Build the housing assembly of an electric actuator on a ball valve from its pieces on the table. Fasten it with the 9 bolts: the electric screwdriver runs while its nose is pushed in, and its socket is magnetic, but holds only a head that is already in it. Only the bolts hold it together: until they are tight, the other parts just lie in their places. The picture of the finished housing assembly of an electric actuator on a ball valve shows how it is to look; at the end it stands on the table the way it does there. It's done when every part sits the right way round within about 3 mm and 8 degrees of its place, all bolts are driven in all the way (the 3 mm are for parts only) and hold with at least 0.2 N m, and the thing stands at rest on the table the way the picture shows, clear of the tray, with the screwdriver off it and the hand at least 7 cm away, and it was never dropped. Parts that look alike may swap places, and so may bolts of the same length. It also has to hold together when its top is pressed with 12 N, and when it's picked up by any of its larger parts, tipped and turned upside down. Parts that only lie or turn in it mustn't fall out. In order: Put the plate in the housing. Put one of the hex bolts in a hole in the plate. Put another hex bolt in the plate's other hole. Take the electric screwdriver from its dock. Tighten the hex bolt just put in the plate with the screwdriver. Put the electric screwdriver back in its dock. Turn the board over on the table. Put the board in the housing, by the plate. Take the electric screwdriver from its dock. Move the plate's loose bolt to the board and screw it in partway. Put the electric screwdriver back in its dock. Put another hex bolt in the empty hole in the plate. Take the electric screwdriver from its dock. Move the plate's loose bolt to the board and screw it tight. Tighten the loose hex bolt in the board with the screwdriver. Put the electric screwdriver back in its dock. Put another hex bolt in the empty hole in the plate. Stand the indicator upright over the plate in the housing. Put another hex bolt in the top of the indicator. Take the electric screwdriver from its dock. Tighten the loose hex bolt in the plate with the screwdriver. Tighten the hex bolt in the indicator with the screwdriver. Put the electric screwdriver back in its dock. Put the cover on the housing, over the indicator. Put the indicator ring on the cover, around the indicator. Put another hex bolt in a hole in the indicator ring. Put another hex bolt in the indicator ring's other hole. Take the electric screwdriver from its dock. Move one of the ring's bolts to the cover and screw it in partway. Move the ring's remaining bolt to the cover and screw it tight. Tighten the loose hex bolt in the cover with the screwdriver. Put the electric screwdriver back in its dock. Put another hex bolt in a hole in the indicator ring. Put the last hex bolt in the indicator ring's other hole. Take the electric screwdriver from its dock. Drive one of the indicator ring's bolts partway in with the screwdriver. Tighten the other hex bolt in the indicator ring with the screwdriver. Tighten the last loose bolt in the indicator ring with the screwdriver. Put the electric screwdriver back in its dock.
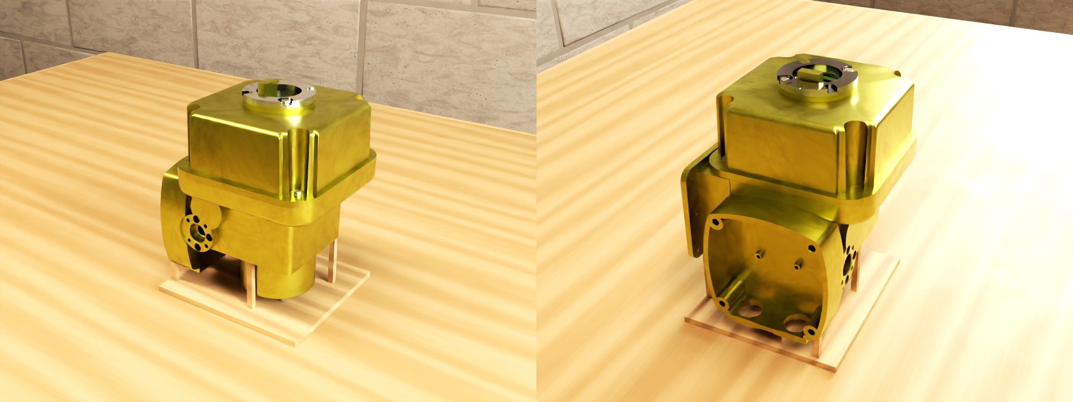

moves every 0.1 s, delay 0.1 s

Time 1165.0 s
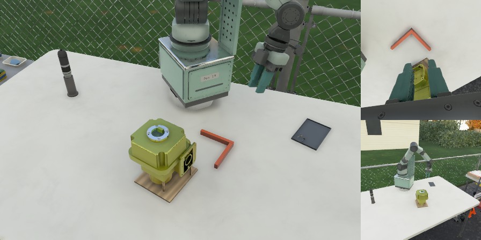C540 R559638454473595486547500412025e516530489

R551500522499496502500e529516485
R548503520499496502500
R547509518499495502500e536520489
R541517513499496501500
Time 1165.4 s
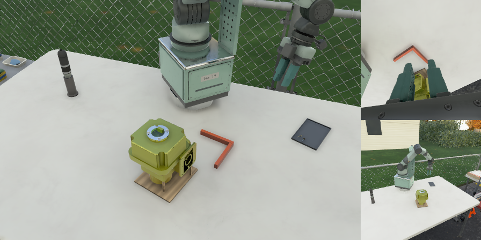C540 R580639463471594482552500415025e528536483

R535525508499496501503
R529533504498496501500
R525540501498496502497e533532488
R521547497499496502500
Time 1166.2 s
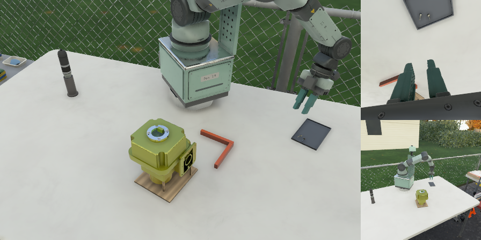C540 R601671464469592476562500422024e556562474

R516549494498496501500e523543496
R514540494499496501500e516539495
R511534495499497501500e509537493
R507524497
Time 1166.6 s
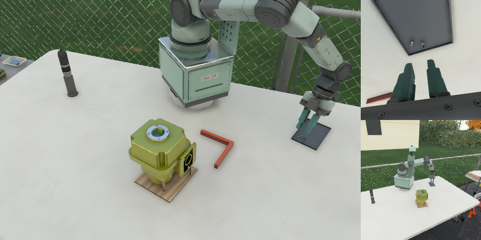C540 R607690461468591472566501425024e566580472

R503516499e500518495
R501508499
hold
hold
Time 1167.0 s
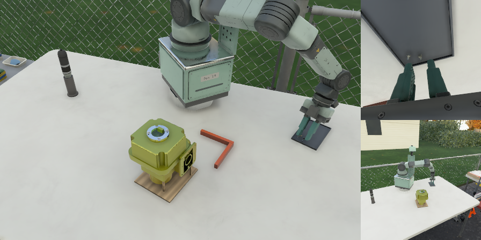C540 R609696461468590472567500426024e567589470

hold
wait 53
R500500500500499500497
R501501500500498500507
R501502500500498500490
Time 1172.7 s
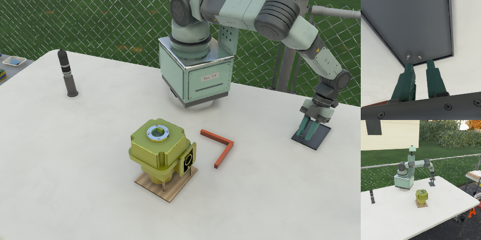C540 R609696461469591471567500426021e566589470

R501503500500497500500
R501504500500496500490
R501504500500496500500
R501503501
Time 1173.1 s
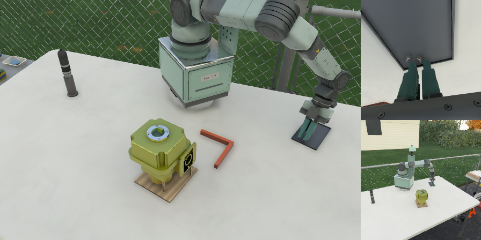C540 R609698461470590470571500429011e567589471

R500503501
hold
R500502500
R501503500
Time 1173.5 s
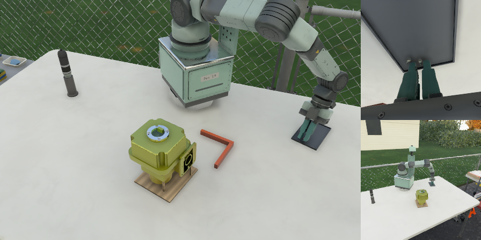C540 R609699461470590469572500430011e567590471

R501503500
R500503500
R500502500
R500500500
hold
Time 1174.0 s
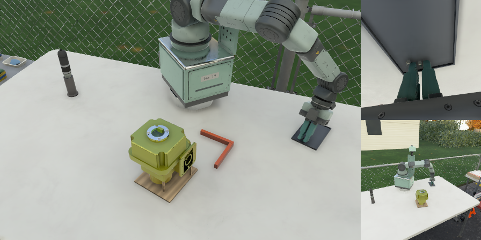C540 R609700461470591470572500430011e568591471

hold
hold
hold
hold
hold
R500500500500500500489
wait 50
R500497499
R500492499
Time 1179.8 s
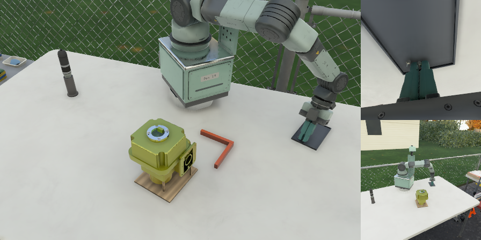C540 R609700461470591470572500430006e568591471

R501487499500497500500
R503485499500491500500
R505485498500486500500
R507486496500483500500
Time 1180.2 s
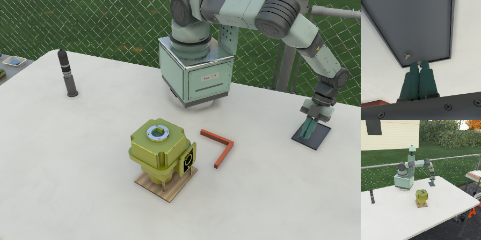C540 R610695460472591468575500434006e567587471

R509490496500482500500
R512496496500482500500
R512502495500483500500
R510508495500483500500
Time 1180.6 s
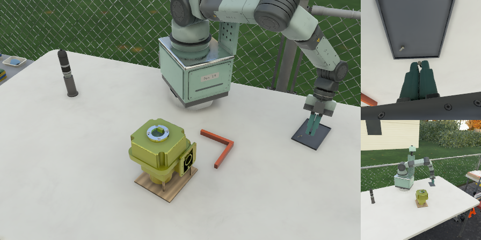C540 R614691459481591462589500455006e566582472

R507512497500484500500e499507497
R506513499500485500500
R504512499500489500500
R502511499
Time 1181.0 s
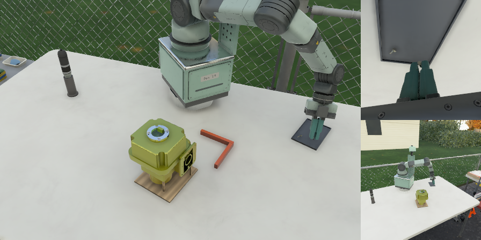C540 R617695457490591459597500477006e566585471

R501508500500498499500
R500504500
R499501500500500500500
hold
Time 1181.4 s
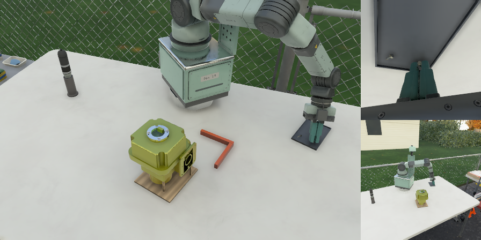C540 R618698457493591458598499482006e566586471

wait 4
R500501500
hold
R500502500
R500502500
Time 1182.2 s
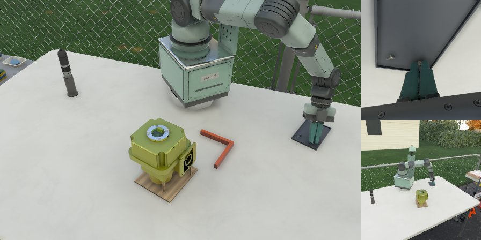C540 R618699457493591458598500482006e566587471

R500502500
R500502500
R500503500
hold
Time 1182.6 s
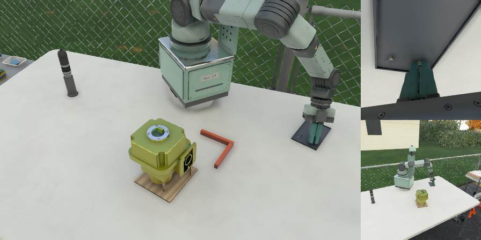C540 R617700457493591458598500482006e566587471

R500500500
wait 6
R500500500500500500514
R500500500500500500507
hold
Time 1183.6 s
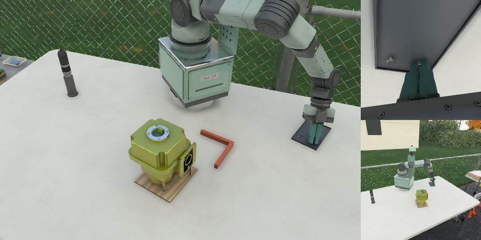C540 R617700457493591458598500482010e566587471

hold
hold
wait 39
R500497500
R500493500500500500504
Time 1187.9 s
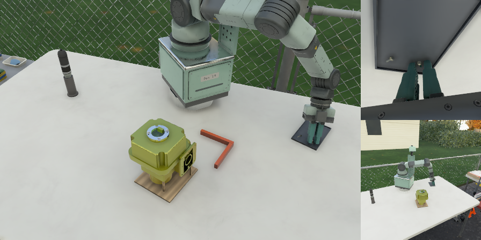C540 R617700457493591458598500482013e566587471

R500491501504500499500
R500493503509500499500
R501496503514500498500
R502498505517500497506
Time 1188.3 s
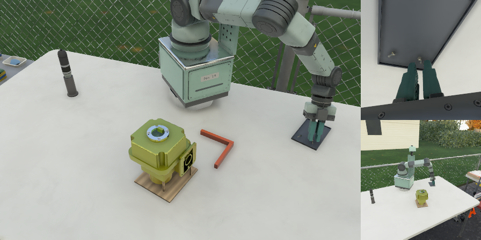C540 R617697458493593464598500482013e564585469

R501499505519500496500
R501499506520500496500
R501499506520500497500
R501499506519500497504
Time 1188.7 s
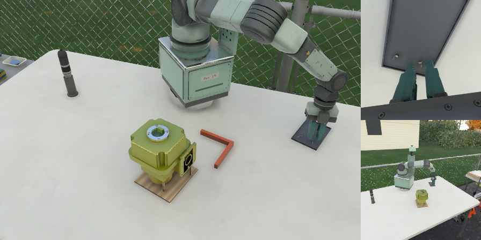C540 R618696460498599489598500482019e554588462

R501498505518500497500
R501498505517500497500
R500502504512500498500
R500507502506500499500e493516495
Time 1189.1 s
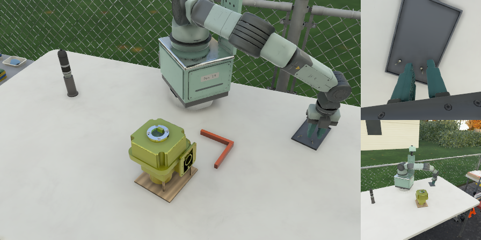C540 R619695462503599515598500482023e546596456

R500506501
hold
R500501500
hold
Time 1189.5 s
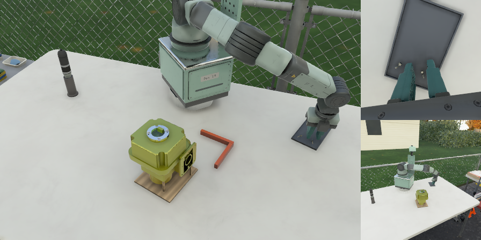C540 R618697463503598520598500482023e545601455

R500500500
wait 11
R500500500500500500503
R500501500
R500502500500500500491
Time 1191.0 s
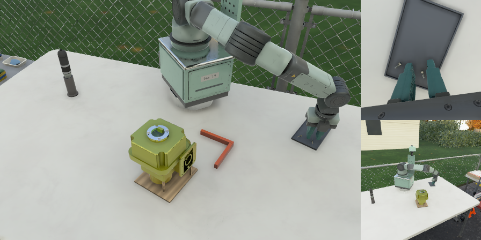C540 R618697463503598520598500482023e545601455

R500503500
R500504500500499500487
R500504500
R500503500
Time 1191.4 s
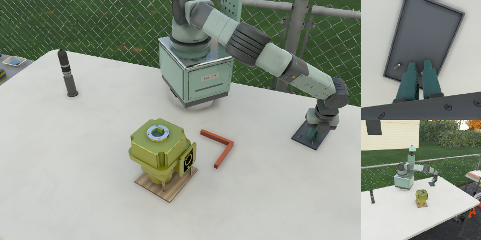C540 R618698463503598520599500483013e545601455

R500503500
R500503500
R500503501
R499503501
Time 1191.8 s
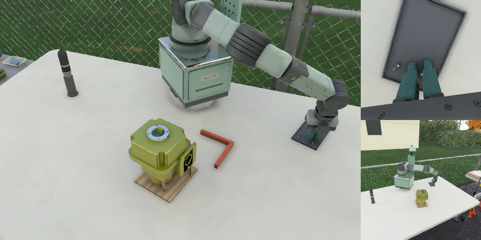C540 R619700463503598520599500483013e545602455

R499503500
R500503500
R500500500
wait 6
R500500500500500500487
hold
hold
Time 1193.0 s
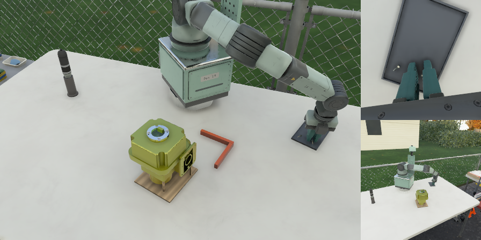C540 R618700463503598520599500483013e546602455

hold
hold
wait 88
R500497499
R500491499
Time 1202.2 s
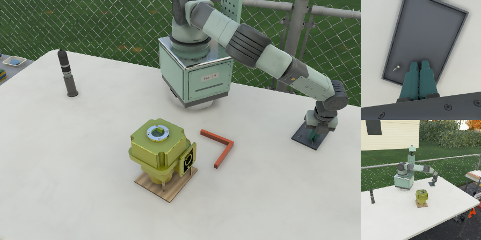C540 R618700463503598520599500483006e546602455

R499482499502500499500
R495471500506500499500
R490461499510501498500
R487454499514502498500e470490490
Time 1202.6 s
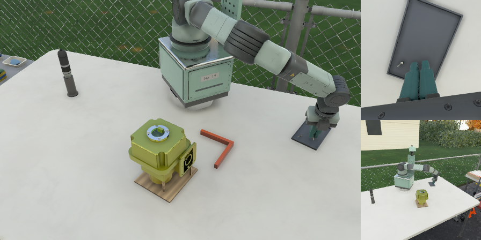C540 R617693463504597523599500483006e543599454

R484450499516503497500
R484448500517503497500
R484446500517503497500e470493493
R484447499517502497500
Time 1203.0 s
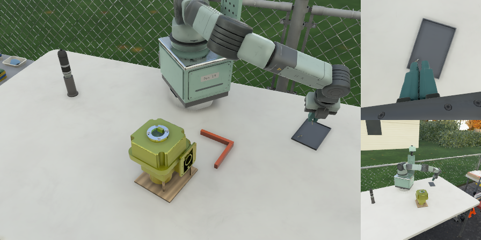C540 R611673463510590543598499479006e530593451

R483447498517503497500
R483450497516503497500e475496497
R480453496515504496500
R475460494515505496500
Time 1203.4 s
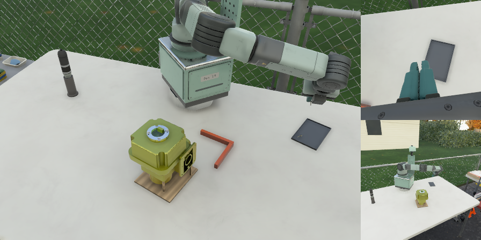C540 R605651462516577561597500475006e518591449

R470467492514507496500e461503498
R464476490513508496500
R459484489512509496500
R454491488511511496500e444510506
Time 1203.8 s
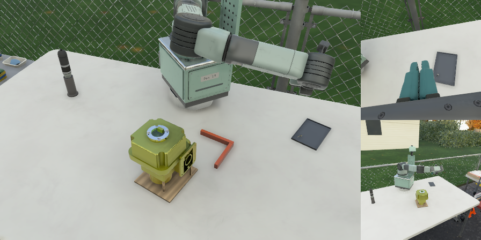C540 R592637459527563573594500466006e502591449

R453496487510512496500
R451498485509512496500e444514513
R452498484509512495500
R452497483509512495500
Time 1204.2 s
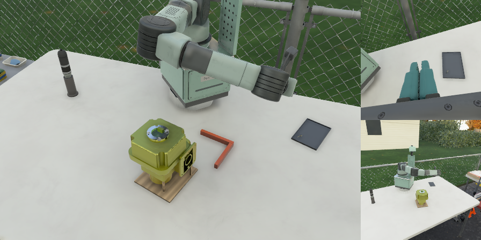C540 R573634453543550575587500450006e479595452

R450497482508513495500e452514521
R451497483507513495500
R452498482507513494500
R455498482505514495500e464512525
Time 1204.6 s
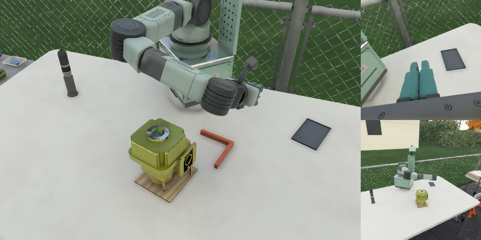C540 R552632447560537570576500435006e459601462

R456498483504515496500
R458499484503516497500
R458500483502518497500e468506531
R460500484501518498500
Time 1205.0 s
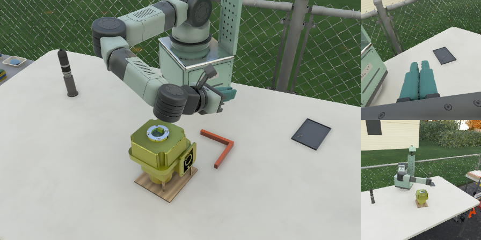C540 R533632439577529557560500420006e444604473

R460501484501519498500
R461501484501519498500e476505532
R460500484501519498500
R459500483501519498500
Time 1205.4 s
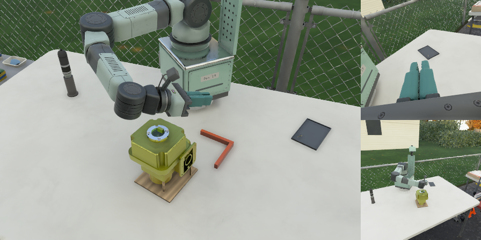C540 R517632433590525535536500407006e432606487

R459500482501519498500e483505529
R458499481500519498500
R458498482500519498500
R458499483500519498500e488505527
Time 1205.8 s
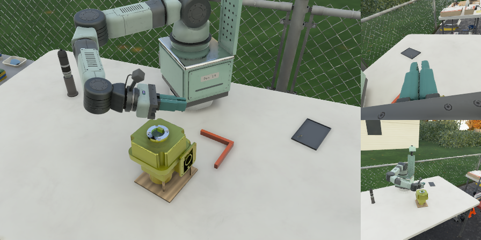C540 R499632425597522509509500400006e425608499

R460503484500519498500
R466510485500519498500
R474516488500518499500
R482520492500515499500
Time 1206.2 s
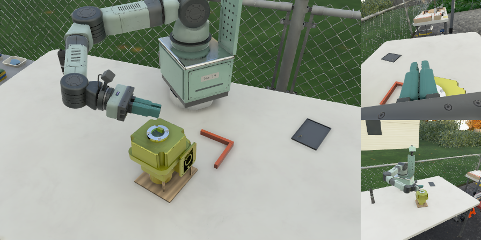C540 R483633419597519482482500402006e421610509

R490520495499511500500
R496517498499506500500
R498512500
Re500506501
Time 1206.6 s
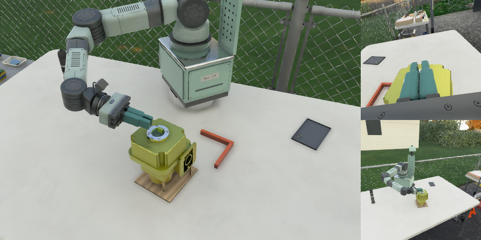C540 R478641416592518467466500406006e419615516

hold
hold
hold
hold
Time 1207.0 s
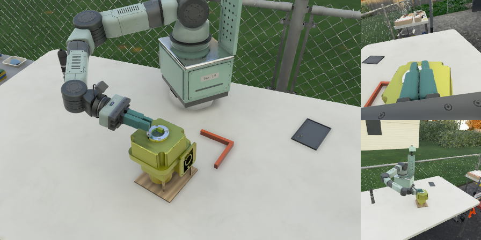C540 R478642416592518466466500406006e419616516

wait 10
R500501500
R499503500
R499505501
R499505501
R500504500
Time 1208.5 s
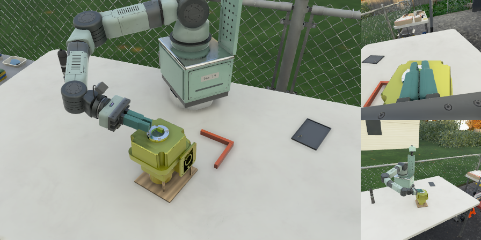C540 R477643417592518467466500406006e420617516

R500503500
hold
hold
hold
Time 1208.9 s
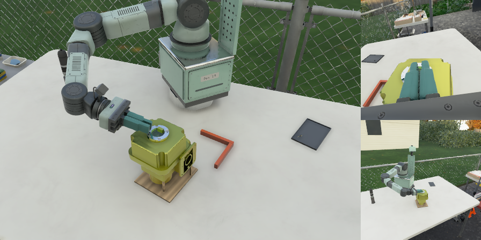C540 R477645417592518467466500406006e420618516

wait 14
R500501500
hold
R500502500
hold
hold
R500501500
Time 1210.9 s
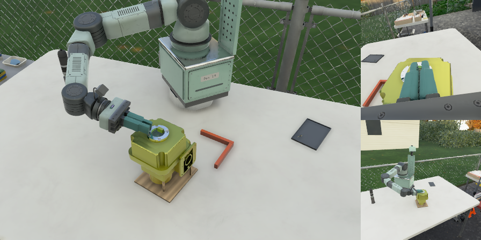C540 R477645417592518467466500406006e420618516

hold
hold
R501501499
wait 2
R500501500
hold
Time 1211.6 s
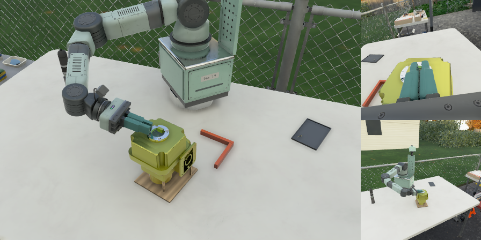C540 R477645416592519467466500406006e420618516

R500501500500500499500
R500501500500500498500
R499501501500500497500
R499500501499500498500
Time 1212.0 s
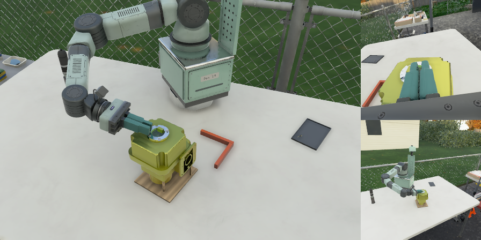C540 R477646416593517466466500406006e420619516

hold
hold
hold
hold
Re501440481
